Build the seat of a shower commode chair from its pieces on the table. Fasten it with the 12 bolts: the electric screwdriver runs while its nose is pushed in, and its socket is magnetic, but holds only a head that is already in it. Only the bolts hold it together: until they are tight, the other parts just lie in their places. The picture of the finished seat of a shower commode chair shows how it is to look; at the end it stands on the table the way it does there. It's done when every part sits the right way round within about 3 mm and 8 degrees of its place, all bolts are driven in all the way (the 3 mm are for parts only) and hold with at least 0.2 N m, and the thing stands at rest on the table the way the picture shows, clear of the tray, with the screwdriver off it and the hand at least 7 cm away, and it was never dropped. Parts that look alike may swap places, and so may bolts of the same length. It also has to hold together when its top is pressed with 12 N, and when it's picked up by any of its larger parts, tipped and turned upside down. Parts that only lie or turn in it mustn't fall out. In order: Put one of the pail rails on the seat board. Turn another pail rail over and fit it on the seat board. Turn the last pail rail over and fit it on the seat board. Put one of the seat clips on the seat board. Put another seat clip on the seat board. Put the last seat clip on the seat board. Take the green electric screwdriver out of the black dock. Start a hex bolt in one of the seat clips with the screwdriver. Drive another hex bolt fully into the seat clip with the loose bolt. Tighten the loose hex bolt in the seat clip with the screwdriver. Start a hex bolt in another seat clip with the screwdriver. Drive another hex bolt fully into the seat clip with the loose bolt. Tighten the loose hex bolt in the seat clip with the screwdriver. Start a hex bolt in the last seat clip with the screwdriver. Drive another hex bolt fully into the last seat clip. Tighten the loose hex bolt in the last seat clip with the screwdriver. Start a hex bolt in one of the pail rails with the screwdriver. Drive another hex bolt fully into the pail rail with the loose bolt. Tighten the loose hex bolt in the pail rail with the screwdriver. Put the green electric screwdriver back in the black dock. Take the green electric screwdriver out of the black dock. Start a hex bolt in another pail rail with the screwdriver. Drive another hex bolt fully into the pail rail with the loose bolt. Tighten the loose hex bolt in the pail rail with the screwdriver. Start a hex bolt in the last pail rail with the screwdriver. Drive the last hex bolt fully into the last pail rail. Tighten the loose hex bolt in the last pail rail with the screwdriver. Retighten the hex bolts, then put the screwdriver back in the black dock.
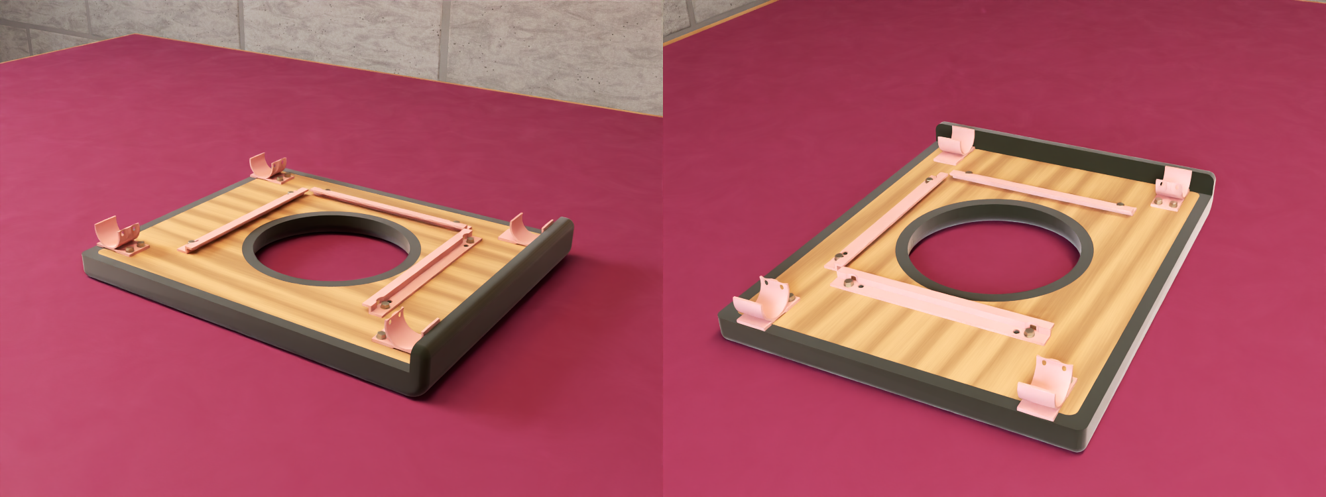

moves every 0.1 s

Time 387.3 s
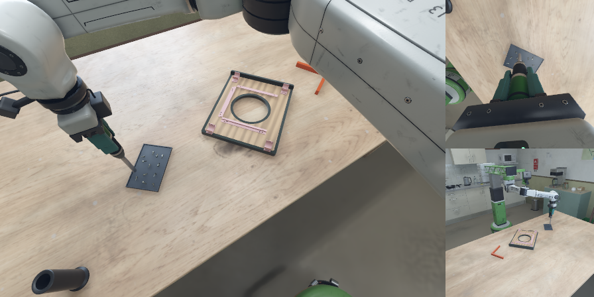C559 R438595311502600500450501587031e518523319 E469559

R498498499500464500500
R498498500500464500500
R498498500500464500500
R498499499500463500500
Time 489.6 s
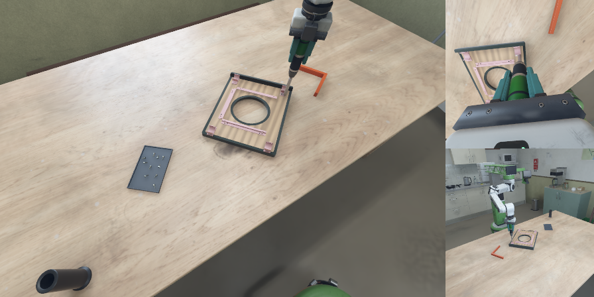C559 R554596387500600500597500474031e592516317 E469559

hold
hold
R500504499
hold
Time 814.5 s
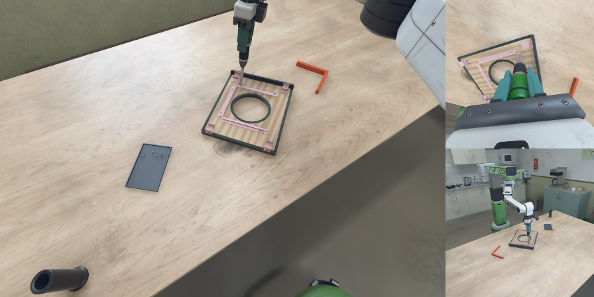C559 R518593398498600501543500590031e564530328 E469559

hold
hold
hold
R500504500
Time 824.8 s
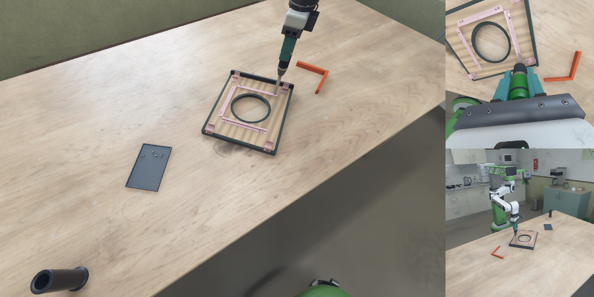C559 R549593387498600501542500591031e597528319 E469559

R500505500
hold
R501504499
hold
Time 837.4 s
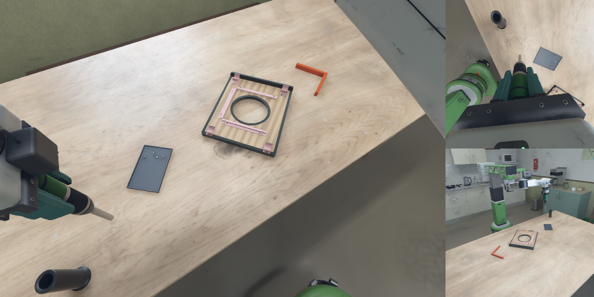C559 R438564267491600502458495590031e514502316 E469559

R455498458499491496500
R456499459499491497500
R459500462499492497500
R465500467499493497500
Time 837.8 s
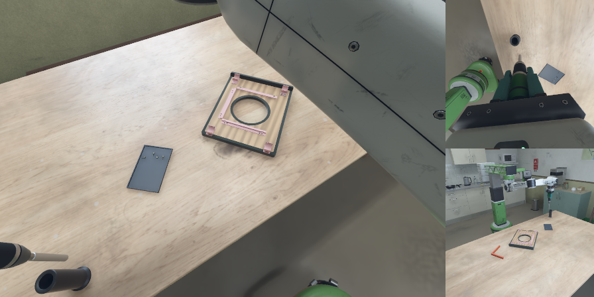C559 R420565251497600499447499585031e491505301 E469559

R475499477499495498500
R485498487500497499500
R493498495
hold
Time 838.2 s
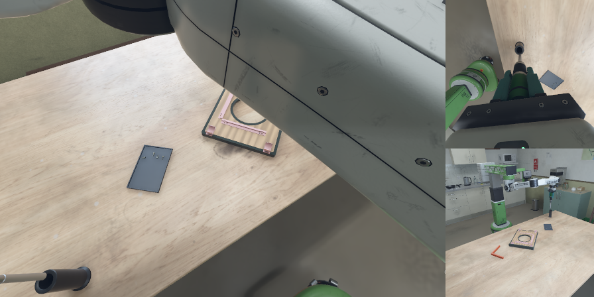C559 R414565245499600499443500582031e483506293 E469559

hold
hold
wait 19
R499501499
R497505497
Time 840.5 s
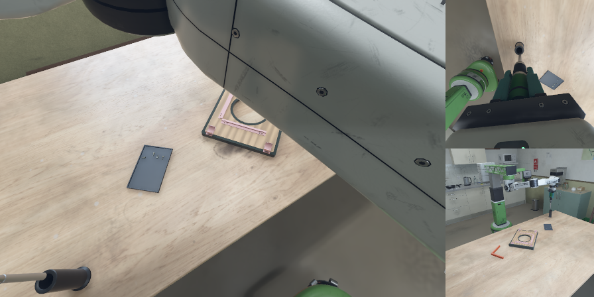C559 R414565245499600499443500582031e483506293 E469559

R494509495
R493510495
R494512496
R497513497
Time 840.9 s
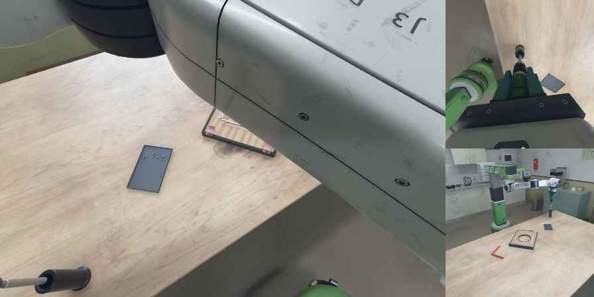C559 R411571243499600499443500582031e480509291 E469559

R500516498
R501520500
R500525501
R500528501
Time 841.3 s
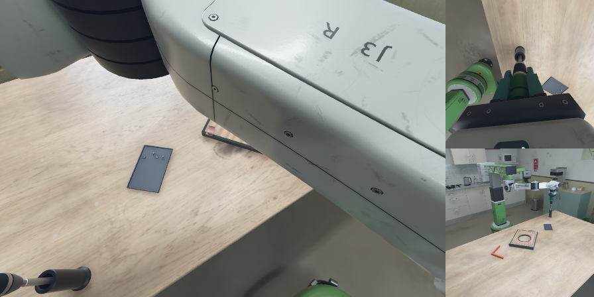C559 R411580243499600499443500582031e479514291 E469559

R500528500
R500527500
R500522500
R500515500
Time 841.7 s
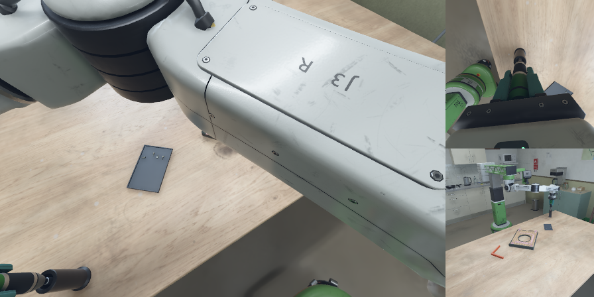C559 R411591243499600499443500582031e479520291 E469559

R500508500
R500506500
R501505500
R501505500
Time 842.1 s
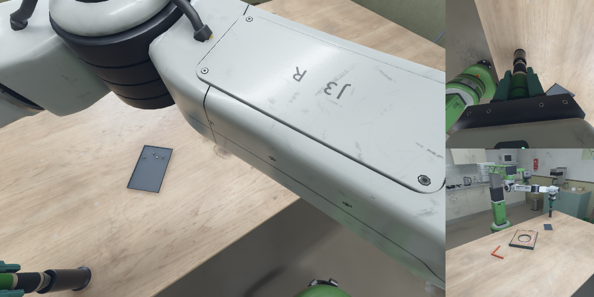C559 R411595243499600499443500582031e479522291 E469559

R501505500
R500504500
hold
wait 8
R500500499500500500514
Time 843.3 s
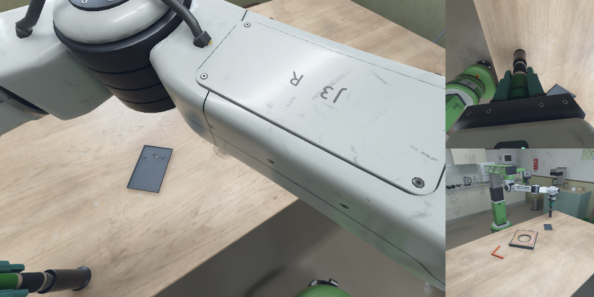C559 R411596243499600499443500582031e478523291 E469559

R500500499500500500513
hold
hold
hold
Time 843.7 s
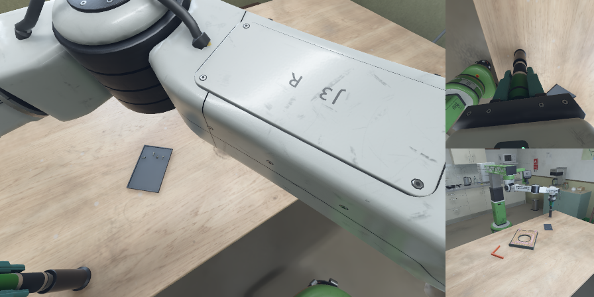C559 R411596243499600499443500583035e478523291 E469559

hold
R501500501
R501501501
R501503501
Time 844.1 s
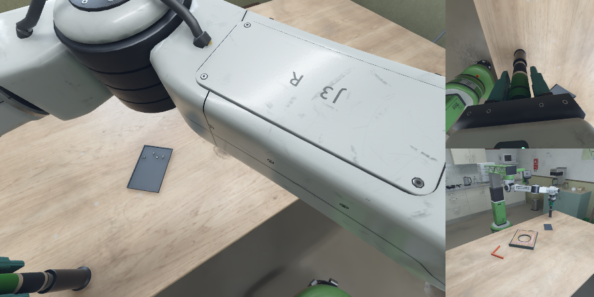C559 R411596243499600499443500582044e478523291 E469559

R501505500500500499500
R502506501501500498500
R501505500
R501503500
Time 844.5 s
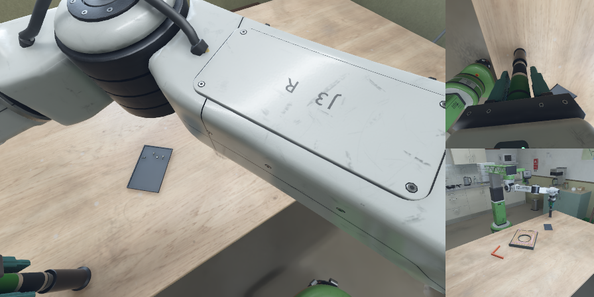C559 R412599244501600500444501583044e478524290 E469559

hold
hold
R500499500500500500460
R500499500500500500460
R500499500500500500460
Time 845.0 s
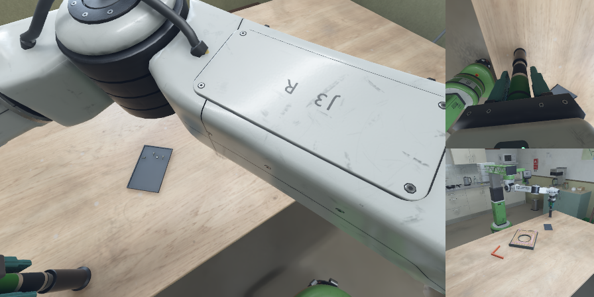C559 R412599244501600500443501582041e478525290 E469559

hold
R500500500500500500464
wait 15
R501499500
R500496500
R500490500
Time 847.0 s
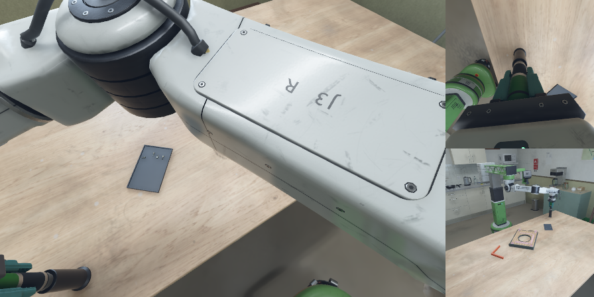C559 R412599244501600500443501582031e478524291 E469559

R500480500
R500471500
R500465500
R500463500
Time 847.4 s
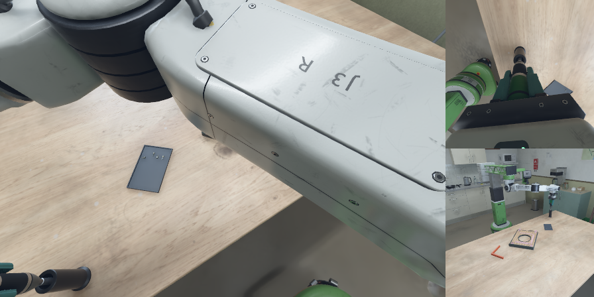C559 R412588244501600500443501582031e479519291 E469559

R501462500
R502462500
R501464500
R500469501
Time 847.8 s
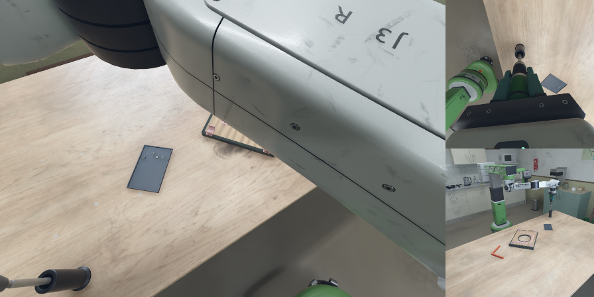C559 R412573244501600500443501582031e480510291 E469559

R499478500
R499486499
R500493499
hold
